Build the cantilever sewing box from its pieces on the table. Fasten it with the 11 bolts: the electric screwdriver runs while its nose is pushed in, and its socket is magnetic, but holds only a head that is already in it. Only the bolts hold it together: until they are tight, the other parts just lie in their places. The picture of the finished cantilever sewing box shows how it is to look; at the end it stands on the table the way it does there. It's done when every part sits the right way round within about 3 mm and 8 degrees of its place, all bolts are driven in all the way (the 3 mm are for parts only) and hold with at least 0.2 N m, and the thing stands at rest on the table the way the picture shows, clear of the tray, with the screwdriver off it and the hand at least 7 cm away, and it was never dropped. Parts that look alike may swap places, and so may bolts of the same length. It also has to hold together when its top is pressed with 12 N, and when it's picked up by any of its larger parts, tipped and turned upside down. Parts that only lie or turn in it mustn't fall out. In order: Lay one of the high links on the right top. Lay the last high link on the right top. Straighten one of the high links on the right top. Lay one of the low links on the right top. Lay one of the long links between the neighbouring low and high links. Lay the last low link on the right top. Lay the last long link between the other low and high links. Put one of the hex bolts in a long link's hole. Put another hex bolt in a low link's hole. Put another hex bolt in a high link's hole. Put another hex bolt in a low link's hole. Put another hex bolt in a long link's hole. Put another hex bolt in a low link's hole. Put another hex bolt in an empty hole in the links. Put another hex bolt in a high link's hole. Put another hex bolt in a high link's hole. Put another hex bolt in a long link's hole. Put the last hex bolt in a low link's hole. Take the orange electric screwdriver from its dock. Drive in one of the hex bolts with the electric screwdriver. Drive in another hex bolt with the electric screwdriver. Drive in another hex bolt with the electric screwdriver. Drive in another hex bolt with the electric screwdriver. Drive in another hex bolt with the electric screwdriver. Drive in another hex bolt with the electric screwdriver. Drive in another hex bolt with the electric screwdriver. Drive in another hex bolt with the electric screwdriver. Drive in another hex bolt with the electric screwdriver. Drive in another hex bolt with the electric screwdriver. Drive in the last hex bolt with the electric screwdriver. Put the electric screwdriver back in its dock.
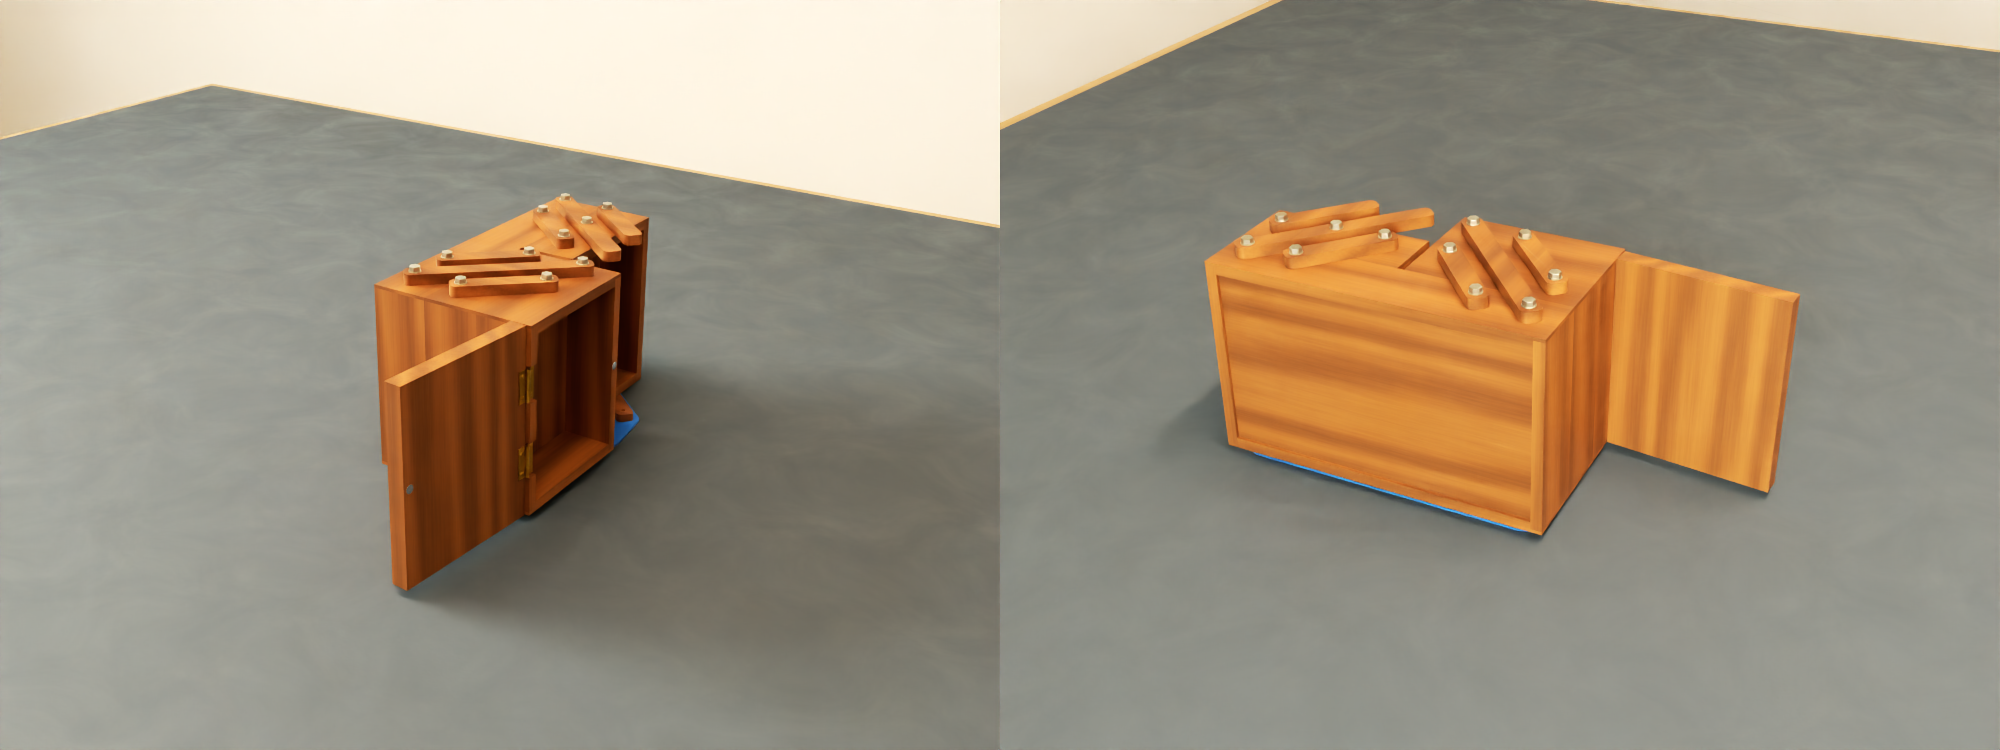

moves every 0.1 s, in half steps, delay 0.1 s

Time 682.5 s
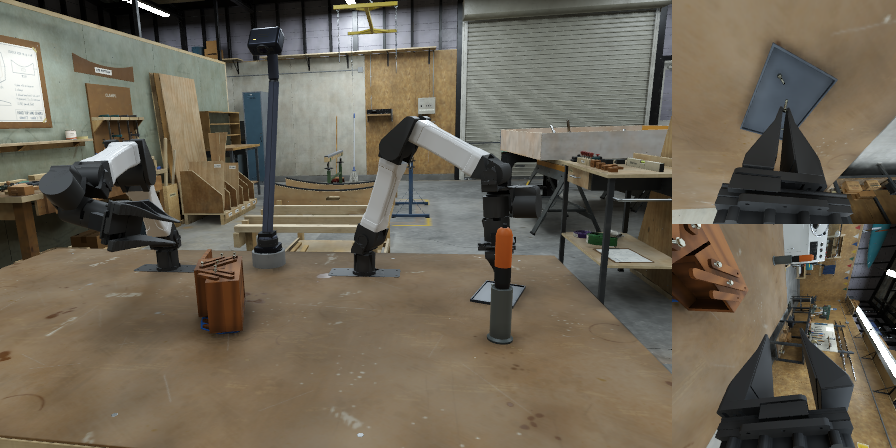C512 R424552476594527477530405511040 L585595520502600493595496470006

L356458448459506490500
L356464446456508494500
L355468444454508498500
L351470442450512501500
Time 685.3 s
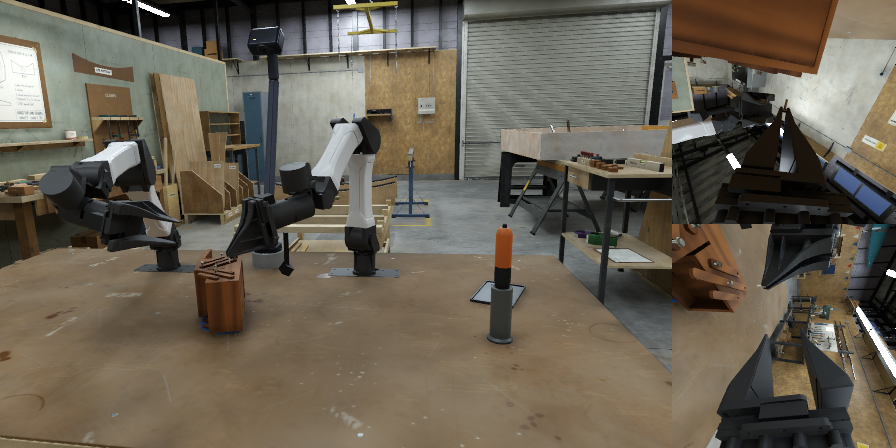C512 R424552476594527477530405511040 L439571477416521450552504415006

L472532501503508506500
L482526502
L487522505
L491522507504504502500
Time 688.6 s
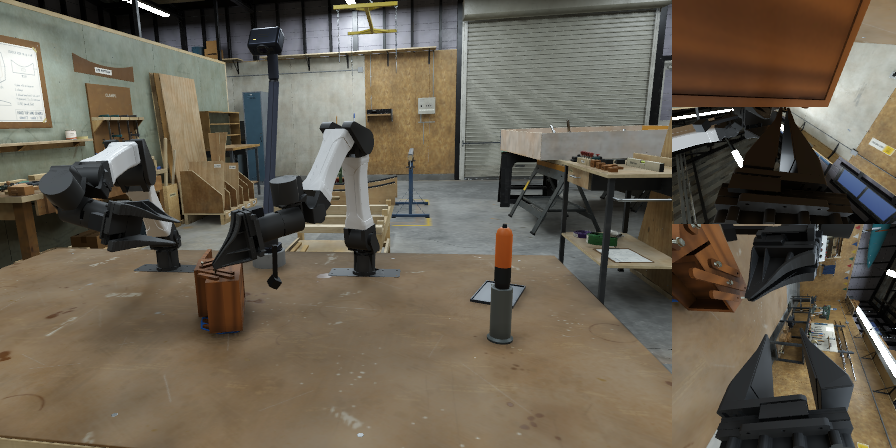C512 R424552476594527477530405511040 L437574476415520451550503414006

L496520498502502496500
L496526500504500496500
L496528498
L501526494504496496500
L503520492
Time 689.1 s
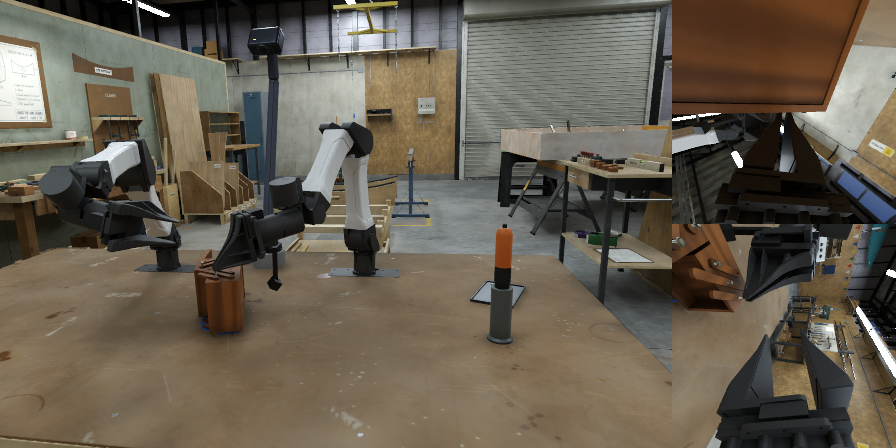C512 R424552476594527477530405511040 L437576476415521452550504414006

L498514498502500498500
L493514505504506500500
L491514507
L493514507
L498514498502500498500
L505514490502494498500
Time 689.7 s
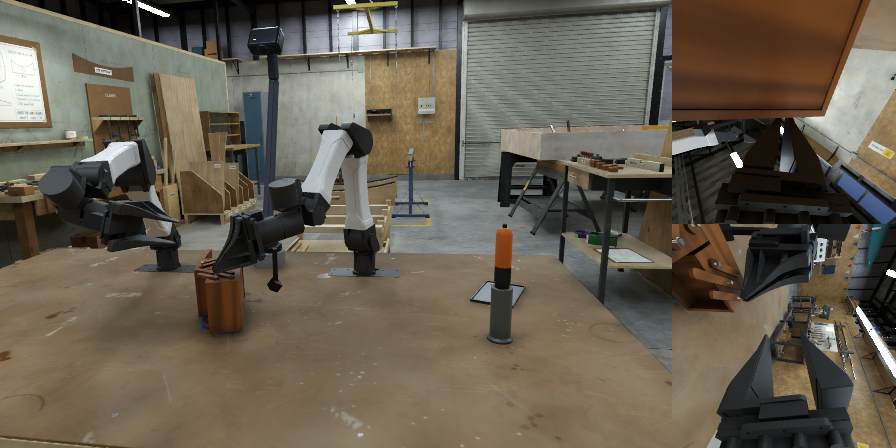C512 R424552476594527477530405511040 L436577476415522452550504413006

L505514488502492498500
L505514490502494498500
L498514498502500498500
L495514508504506500500
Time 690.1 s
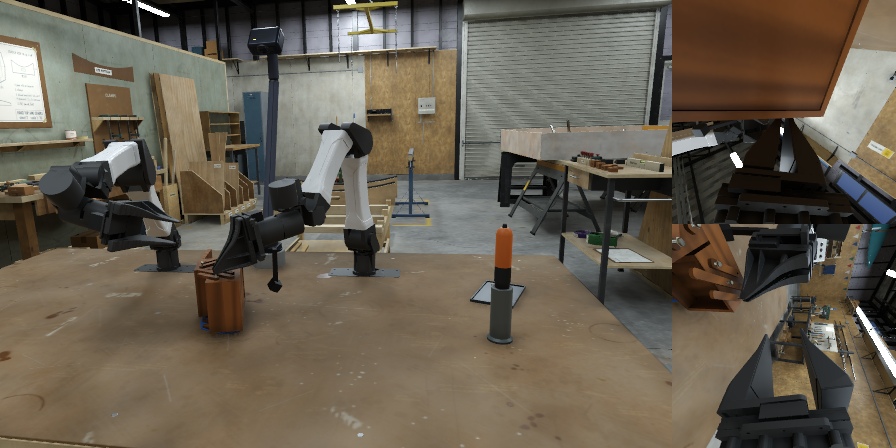C512 R424552476594527477530405511040 L437577476415522451551504414006

L495518506504504498500
L500522502506502497500
L500524500506500497500
hold
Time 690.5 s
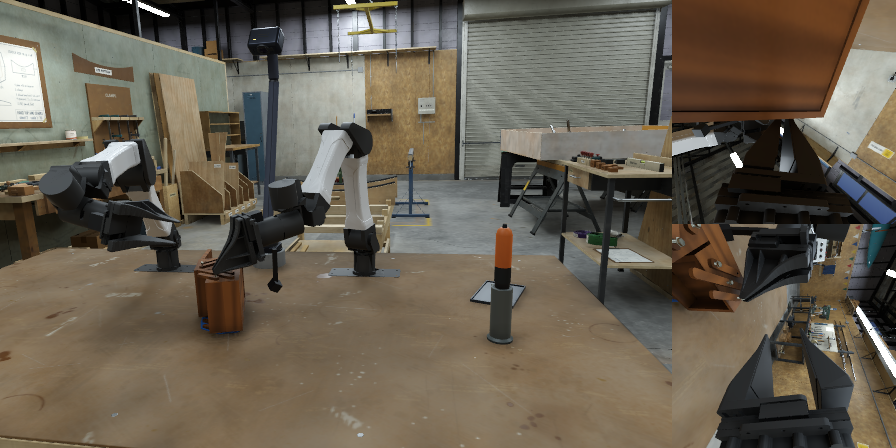C512 R424552476594527477530405511040 L437577476415522452550504414006

hold
hold
hold
hold
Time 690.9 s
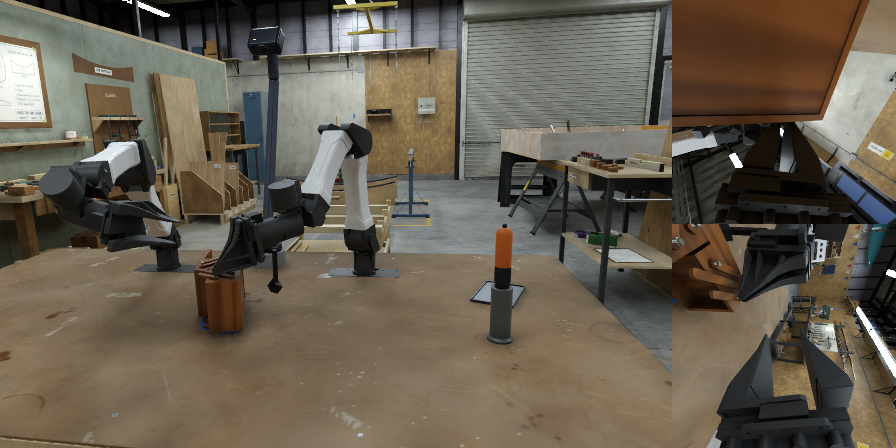C512 R424552476594527477530405511040 L437578476415522452550505414006

L500510500502500498500
L500500498500500500515
L500496498498500502508
hold
hold
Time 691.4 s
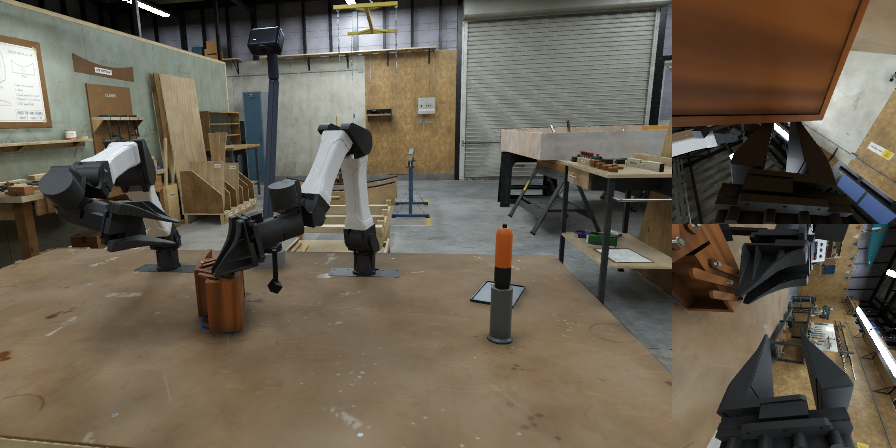C512 R424552476594527477530405511040 L437578476415522452550505414014

hold
hold
L500496500
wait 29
L500494498
L500482500496500502500
L500468500493500505500
L500458500491500505500
L502452500489500505500
L508452499492498501500
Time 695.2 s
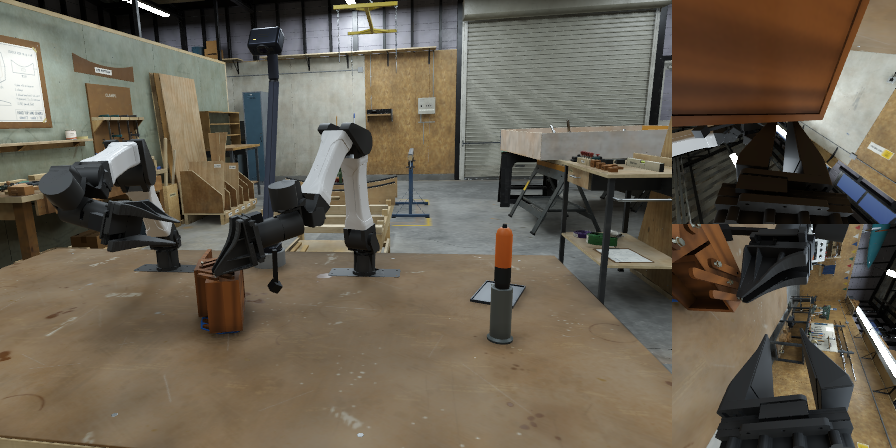C512 R424552476594527477530405511040 L437577476415521451550504414014

L520458500496498498500
L541474514501496492500
L566492528505496486500
L599500541508492483500
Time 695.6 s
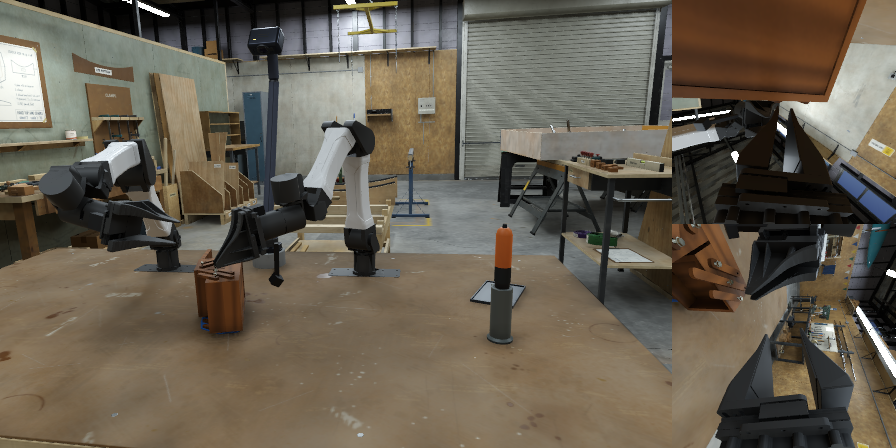C512 R424552476594527477530405511040 L440573476416522450552503414014

L627514558510488479505
L648532570514484475500
L656544575517482473500
L657552581521478474497
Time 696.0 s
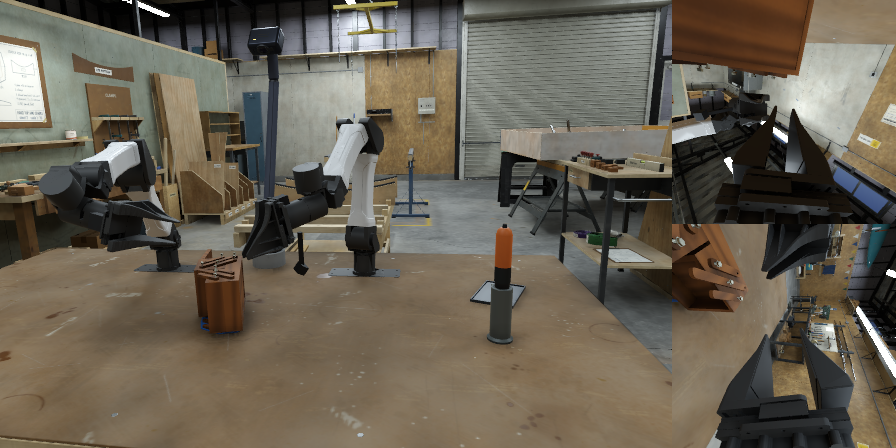C512 R424552476594527477530405511040 L461572483424529442561500421019

L655558585523478474500
L652560589525476474500
L652564589526472474500
L655564585528466475500
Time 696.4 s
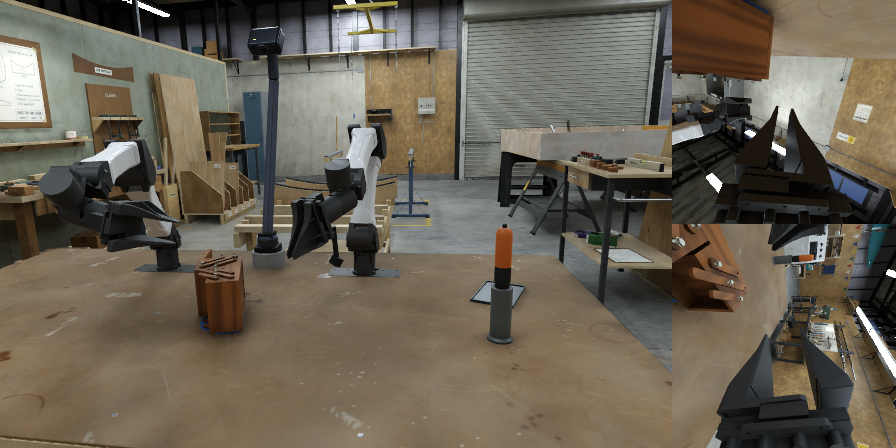C512 R424552476594527477530405511040 L480575490435537433571498430016

L657568581530460475500
L657568579532458477500
L655566579532454479500
L652550572528452482500
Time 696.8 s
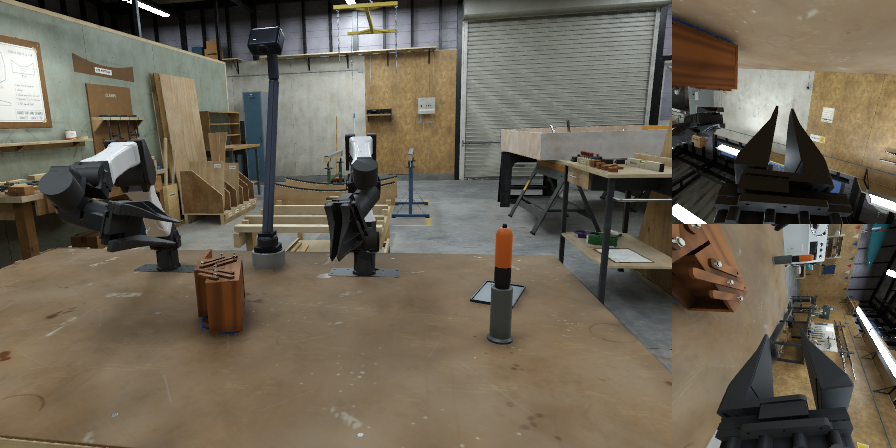C512 R424552476594527477530405511040 L503579497457548424586496449016

L645530566524452484500
L641526561523452488500
L639526557523452490500
L638518551520454496500
